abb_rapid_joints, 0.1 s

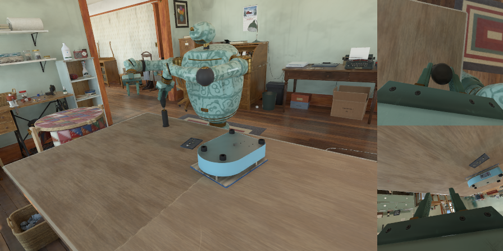R joints 100 76 -81 119 116 -62 9, 522 -251 262, 46 54 -71, -76 65 0, 44. L joints 99 -4 -85 101 106 -80 34, 350 -191 199, -4 -47 -88, -100 8 0, 37. Torso joints 252. Base. Camera 1296 832 535, -70 -61 -37, -63 77 -8
T_ROB_R: MoveAbsJ [100.4,75.6,-81.0,118.5,115.7,-61.6,8.8], vmax, fine, tool0;
T_ROB_R: g_MoveTo 43.8;
T_ROB_L: MoveAbsJ [98.7,-3.8,-85.4,100.9,105.5,-79.8,33.5], vmax, fine, tool0;
T_ROB_L: g_MoveTo 37.1;
Set_torso [252.0];
Set_base [0.0,0.0,0.0];

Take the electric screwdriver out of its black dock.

T_ROB_R: MoveAbsJ [100.4,75.6,-81.0,118.6,115.6,-61.5,8.9], vmax, fine, tool0;
T_ROB_L: MoveAbsJ [104.0,-4.0,-82.0,100.2,112.1,-82.3,34.3], vmax, fine, tool0;
T_ROB_L: g_MoveTo 27.1;
